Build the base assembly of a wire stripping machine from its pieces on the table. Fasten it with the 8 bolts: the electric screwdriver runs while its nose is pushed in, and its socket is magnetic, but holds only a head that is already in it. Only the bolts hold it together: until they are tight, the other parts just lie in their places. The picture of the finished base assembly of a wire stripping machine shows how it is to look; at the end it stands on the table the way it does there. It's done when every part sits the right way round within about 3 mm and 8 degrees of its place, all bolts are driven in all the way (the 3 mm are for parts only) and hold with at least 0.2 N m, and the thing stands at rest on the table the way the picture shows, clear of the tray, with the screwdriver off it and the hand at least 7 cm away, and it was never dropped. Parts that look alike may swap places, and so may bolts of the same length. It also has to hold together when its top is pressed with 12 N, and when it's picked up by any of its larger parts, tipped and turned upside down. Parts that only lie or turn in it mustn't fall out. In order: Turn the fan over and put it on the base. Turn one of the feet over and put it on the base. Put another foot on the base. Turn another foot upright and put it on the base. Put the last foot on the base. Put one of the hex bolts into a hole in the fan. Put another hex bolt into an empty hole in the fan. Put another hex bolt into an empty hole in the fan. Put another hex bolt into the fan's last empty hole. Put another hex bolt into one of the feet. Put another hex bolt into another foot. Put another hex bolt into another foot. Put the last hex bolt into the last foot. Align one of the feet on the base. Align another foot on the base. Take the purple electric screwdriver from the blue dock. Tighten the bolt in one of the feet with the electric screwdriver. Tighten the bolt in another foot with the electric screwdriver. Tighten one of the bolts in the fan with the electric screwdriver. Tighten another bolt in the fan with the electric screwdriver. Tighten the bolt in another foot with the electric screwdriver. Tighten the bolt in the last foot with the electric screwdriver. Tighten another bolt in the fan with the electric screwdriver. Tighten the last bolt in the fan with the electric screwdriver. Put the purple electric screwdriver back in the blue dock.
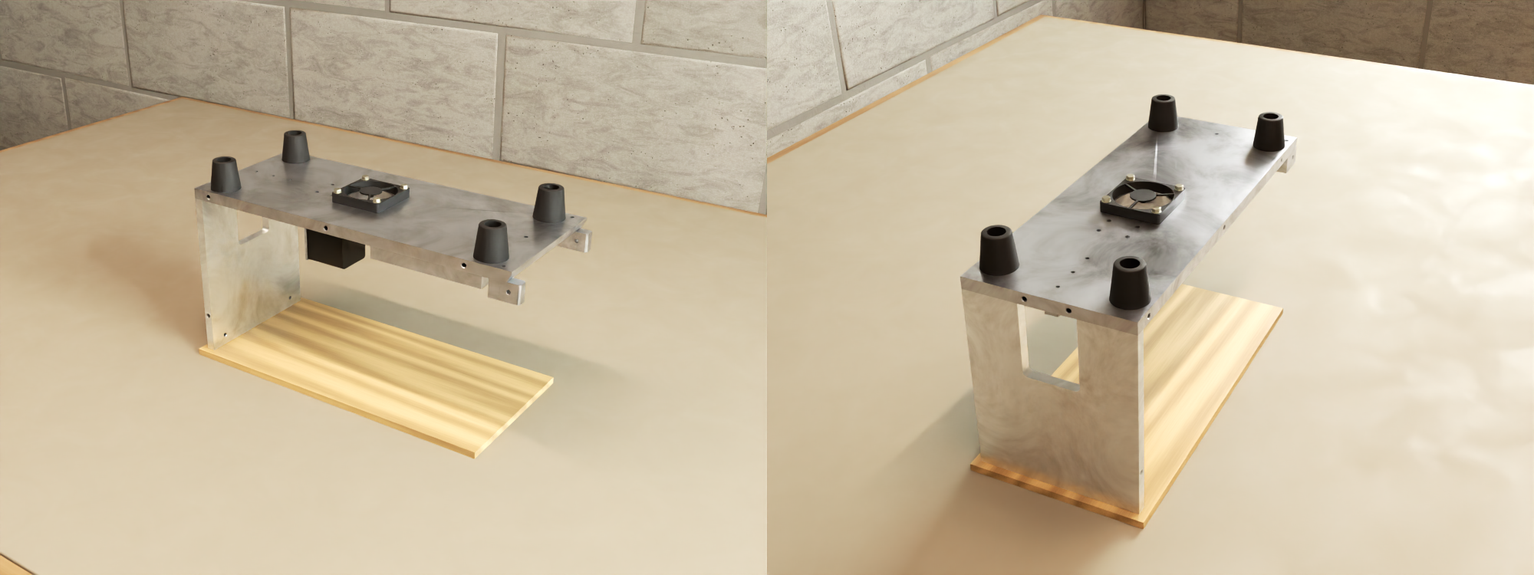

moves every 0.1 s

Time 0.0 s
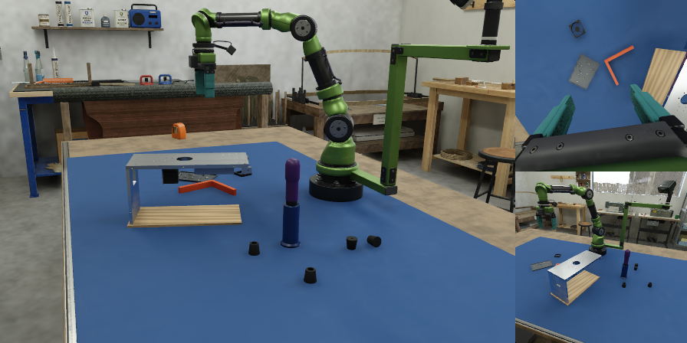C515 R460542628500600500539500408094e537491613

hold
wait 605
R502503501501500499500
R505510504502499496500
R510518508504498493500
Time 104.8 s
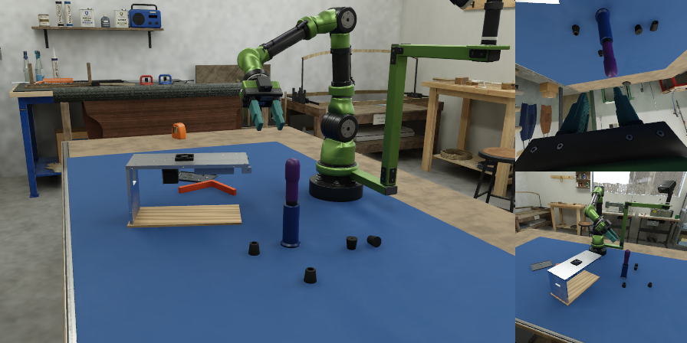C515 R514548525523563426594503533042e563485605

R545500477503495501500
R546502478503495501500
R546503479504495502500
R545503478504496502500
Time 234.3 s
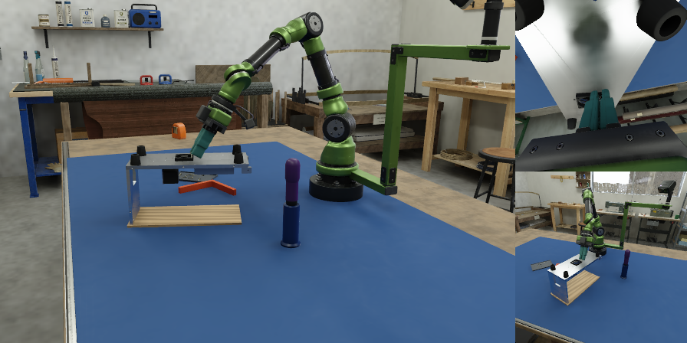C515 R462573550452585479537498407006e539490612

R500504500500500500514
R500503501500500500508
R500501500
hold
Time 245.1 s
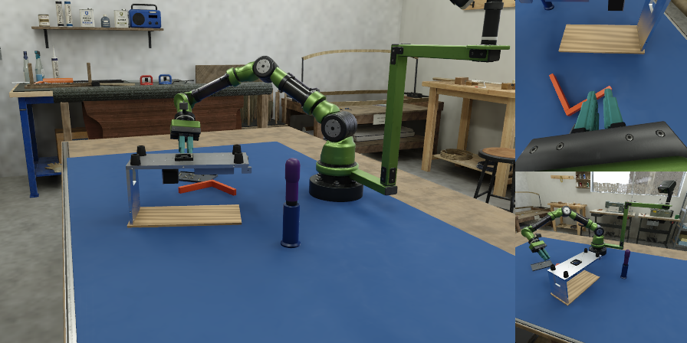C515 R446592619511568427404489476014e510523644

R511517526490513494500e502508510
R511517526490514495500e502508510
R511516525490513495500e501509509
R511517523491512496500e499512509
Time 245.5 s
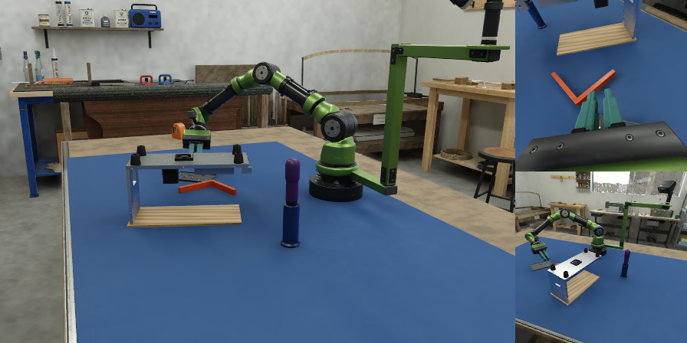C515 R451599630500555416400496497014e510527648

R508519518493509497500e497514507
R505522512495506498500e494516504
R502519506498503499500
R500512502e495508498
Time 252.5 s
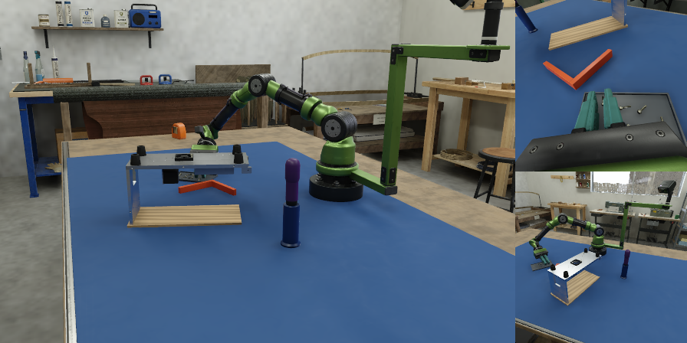C515 R453611637492548413400500509014e506535650

R500504501
R500503500e496502496
hold
hold
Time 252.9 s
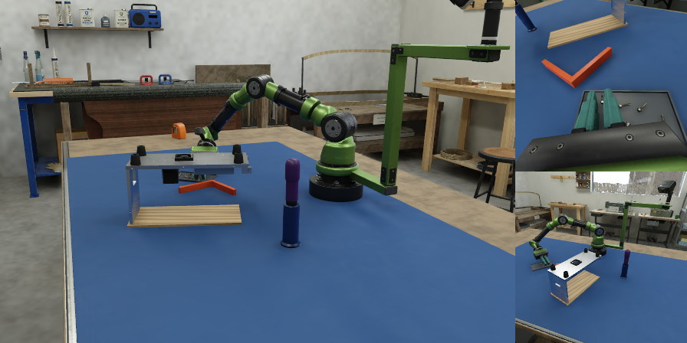C515 R453613637492548413400500509014e505537648

R500501500500500500492
hold
hold
hold
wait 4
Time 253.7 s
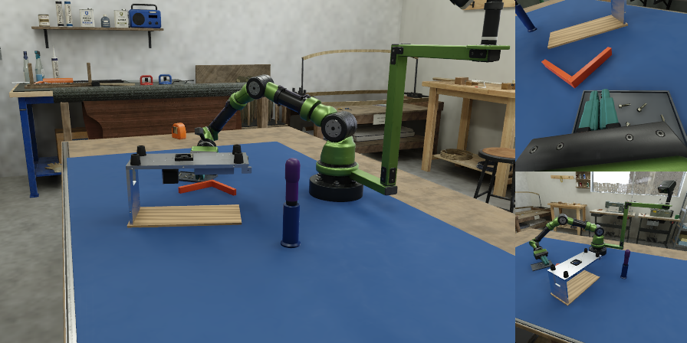C515 R453613637492548413400500509006e505537648

R500500500
R500498500500500500497
R499494499e498496494
R499490499
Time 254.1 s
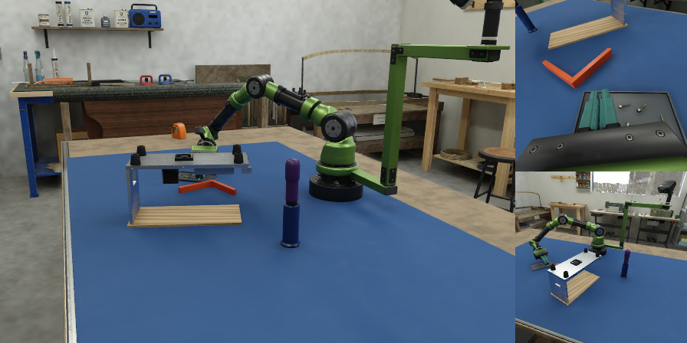C515 R453612637492548413400500509006e504536647

R499489499500500500506e499492493
R500492500
hold
hold
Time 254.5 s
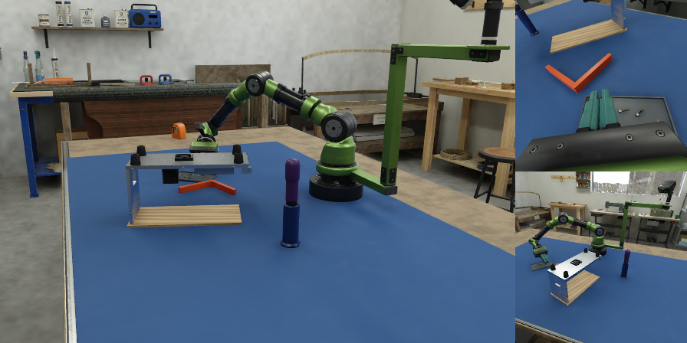C515 R453608636492548413400500509006e504534645

hold
hold
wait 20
R500499499501500500500
R500495493504500500500
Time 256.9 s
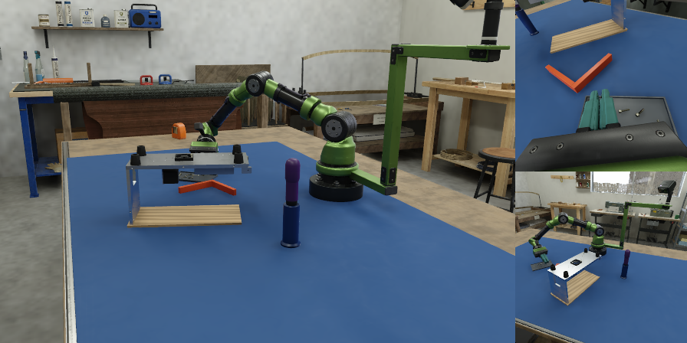C515 R453608636492548413400500509006e504534645

R500491485507499500500
R500487476511497500500
R499482468514497500500
R498480464517497500500
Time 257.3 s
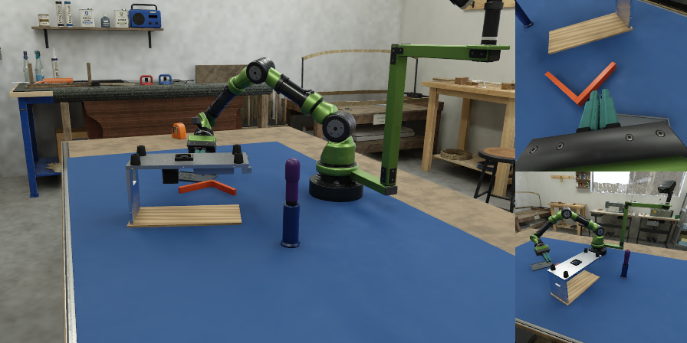C515 R453603626494562422400498506006e506520633

R498479462517496500500
R498479460517496500500
R499479460518496501500
R499479462518496501500
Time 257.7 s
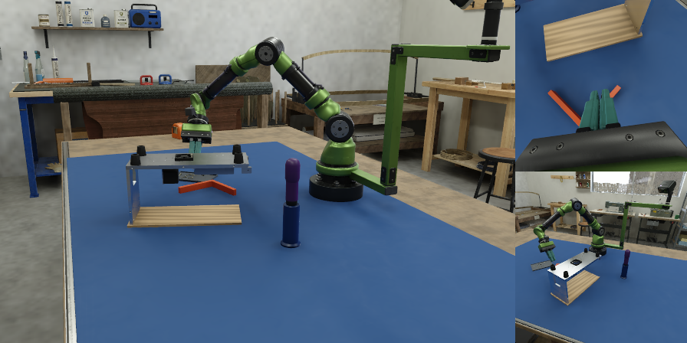C515 R452593609497581441400496499006e513505613

R499478463517496500500
R500476463517496500500
R501475463517496500500
R500475463517497500500
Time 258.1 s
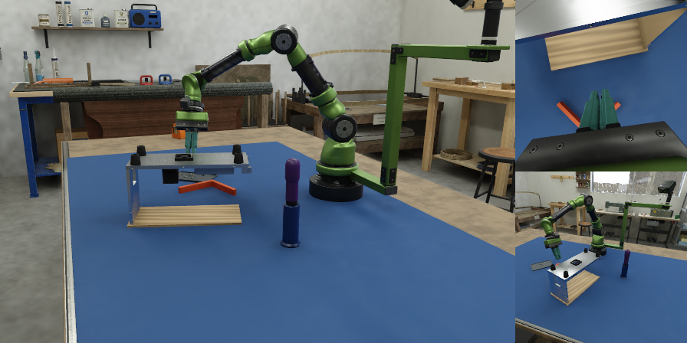C515 R453583592499593464400496492006e523498599

R498474462517497501500
R497475462517496501500
R496476462517496500500
R497476462517497500500
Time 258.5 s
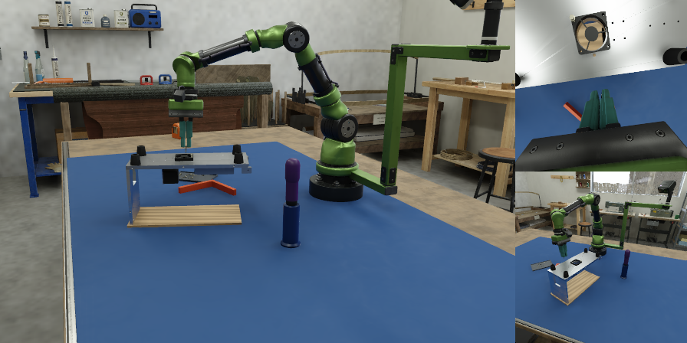C515 R452572575499599490401497485006e528497588

R498477461518497501500
R498481461518496501500
R498487462517496500500
R498496464516497500500
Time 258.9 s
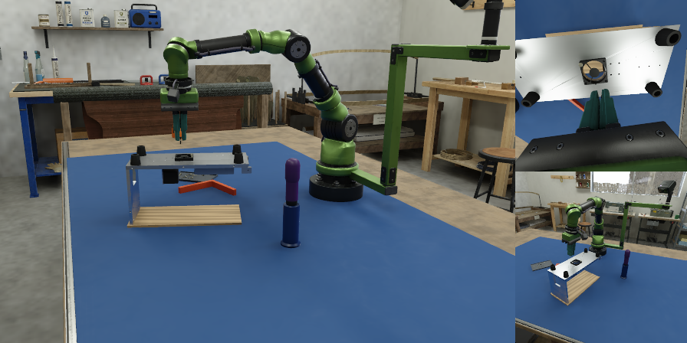C515 R451563558497598517402501480006e526504574

R498505467515497500500
R499511474512497500500
R499514481508498500500
R499514490504499500500
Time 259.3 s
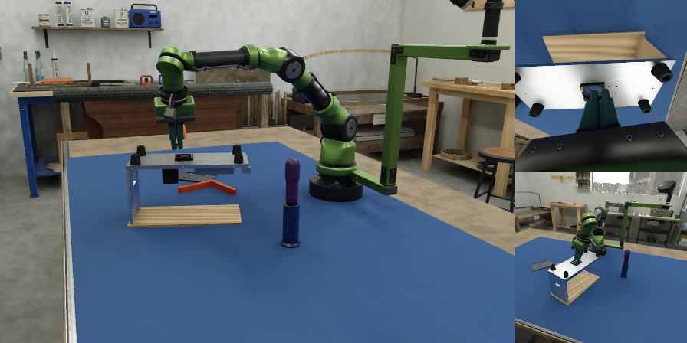C515 R451567546496594535403504476006e522515563

R499511497
R500506500
hold
hold
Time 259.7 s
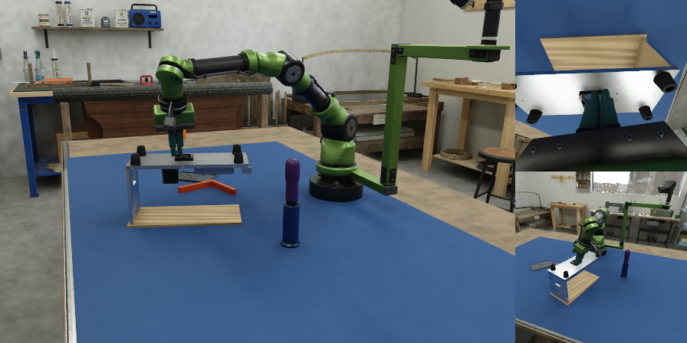C515 R451570545496593536403505476006e522516562

hold
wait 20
R499500500501500500500
R498500501502501499500
R498500501502502498500
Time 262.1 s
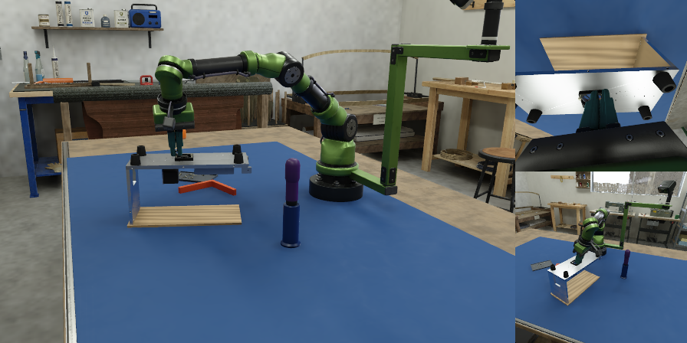C515 R451570545496593537403506477006e521518562

hold
hold
hold
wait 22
R501501500501500501500
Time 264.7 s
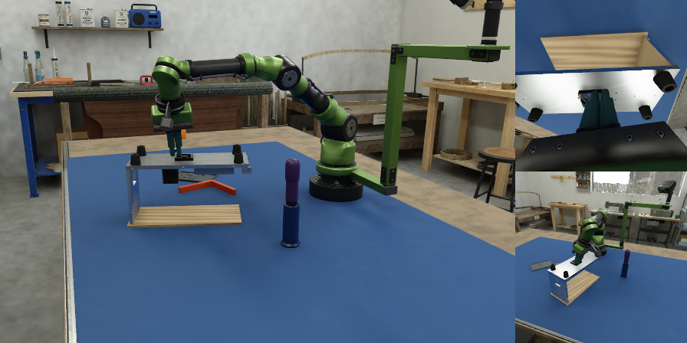C515 R451570546498592538403507478006e520519561

R501502500
R500503500
R500503501
hold
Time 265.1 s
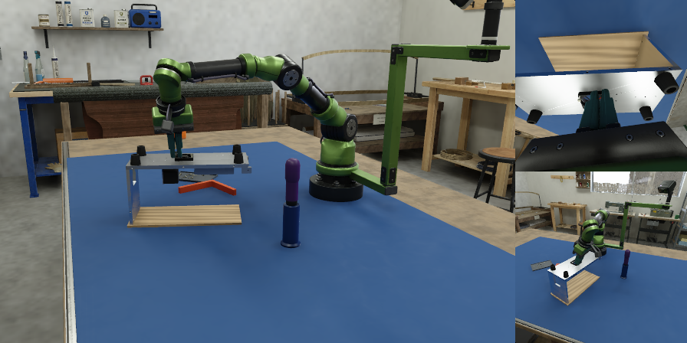C515 R451571546497592539403506478006e520519561

R500500500
hold
hold
hold
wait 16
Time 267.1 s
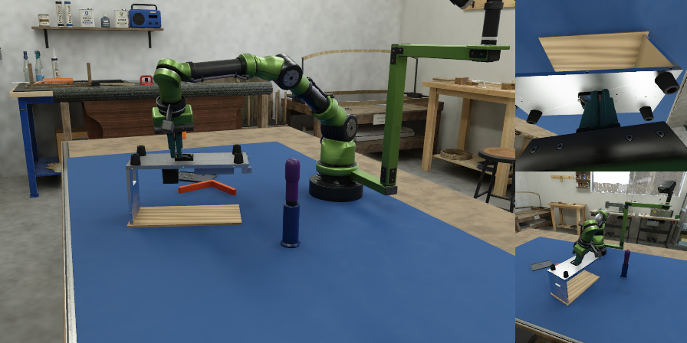C515 R451571546497592539403506478006e520519561

R500502500499501500500
R500504500498501499500
R500503500
R500502500500500500515
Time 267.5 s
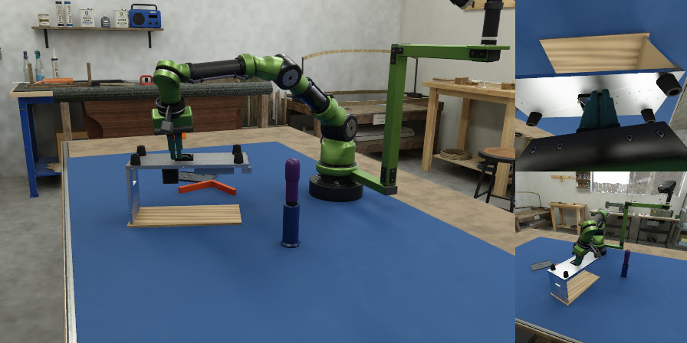C515 R451572546498593537402507479006e520519562

R500501500500500500509
hold
hold
hold
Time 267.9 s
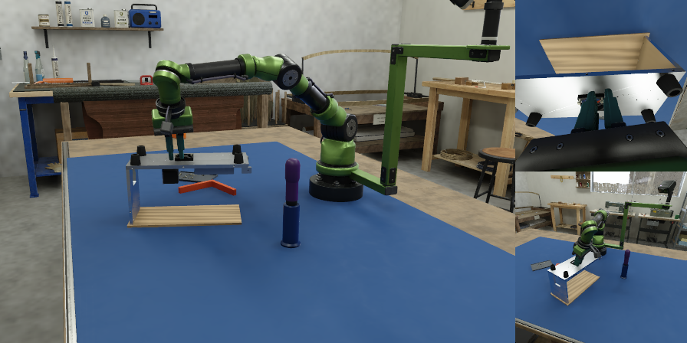C515 R451572546498593537402507479015e520519562

hold
hold
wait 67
R500495500
R501488500
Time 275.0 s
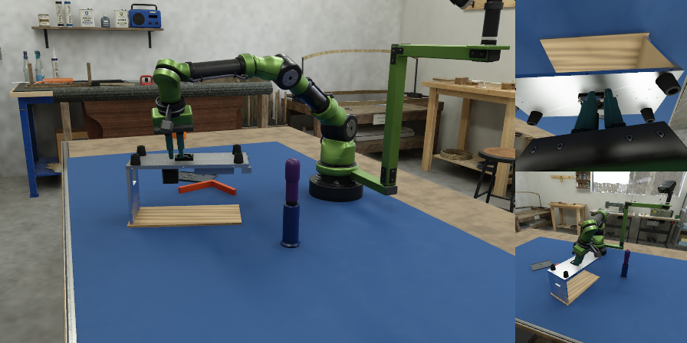C515 R451571546498593537403507479015e520519562

R501482509498499500500
R500479522495497499500
R501483535494496498500
R503492545494496498500
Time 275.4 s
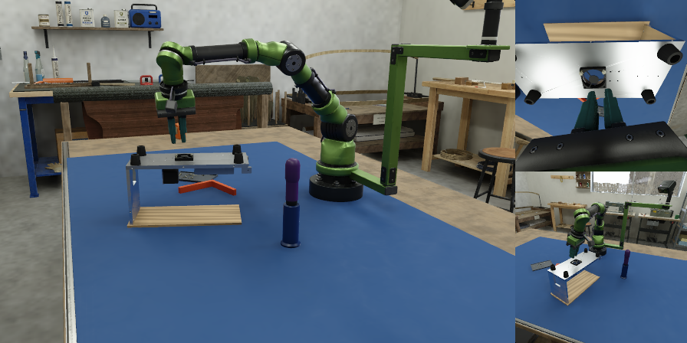C515 R451563557498595530404507474015e523510568

R504499548494497499500
R505502547495497499500
R506502547495496498500
R506501548494496498500
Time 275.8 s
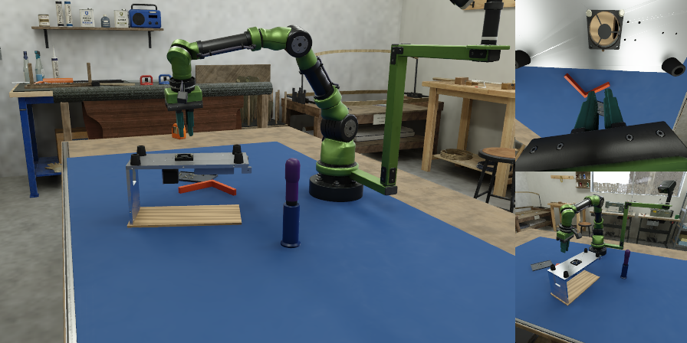C515 R453564579499598522405506468015e528500580

R505500549494497499500
R503500549495497499500
R502504548495496498500
R503510546494496498500
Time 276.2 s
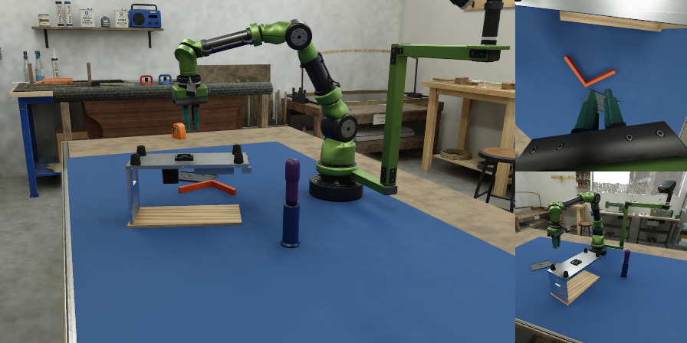C515 R454565600500599513408505462015e530495591

R504516544494496498500
R503522542494497498500
R502528539494497499500
R502531537495496499500
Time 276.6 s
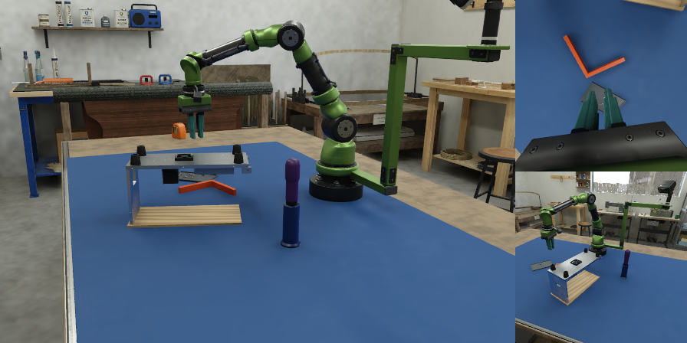C515 R455576619502600504410504457015e527496598

R502534535495496499500
R502535533494497499500
R503535533494497499500
R504535533495496499500
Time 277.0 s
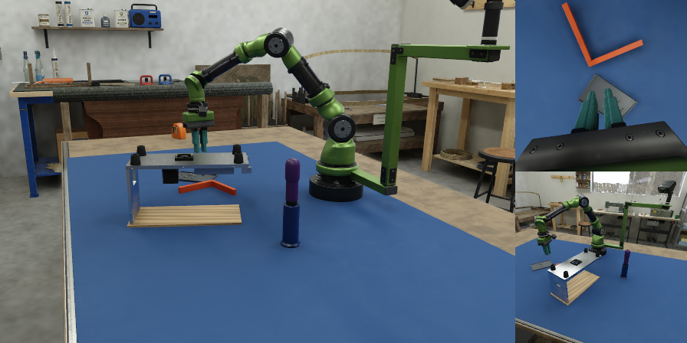C515 R455592634505600495412502452015e518501606

R505534533495496499500
R504533532495497499500
R503529525496498499500
R502526516
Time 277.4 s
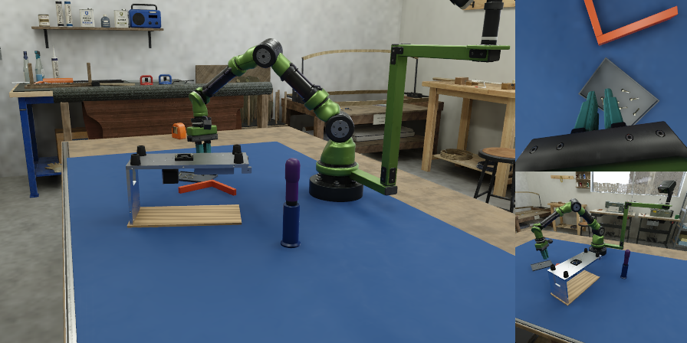C515 R457606646507599488415500448015e510508616

R500521508499499500500
R499516502
R499509500
hold
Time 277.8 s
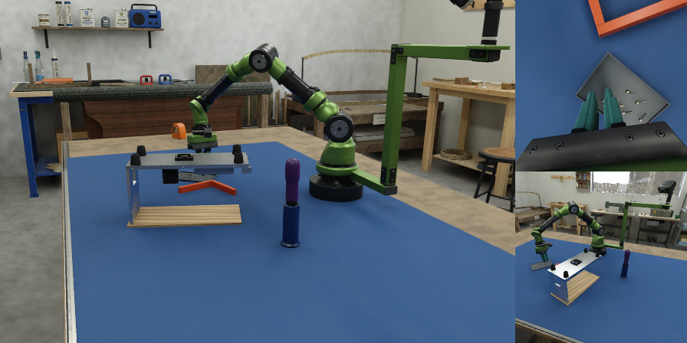C515 R457612647507599488415500447015e507512618

hold
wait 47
R500501500
R500505500500501500500
R499508500
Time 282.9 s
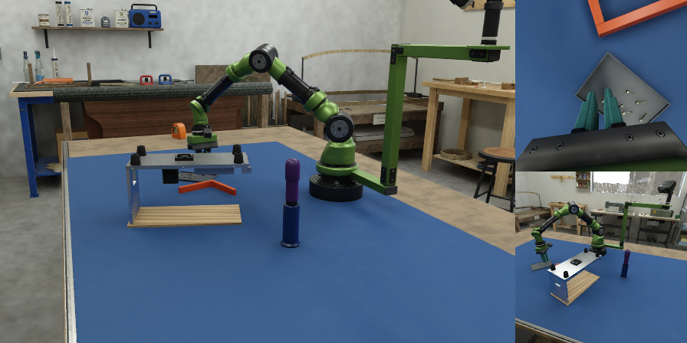C515 R457612647507599488415500448015e507513618

R499508500
R499506500
R500504500500501500500
R501502500
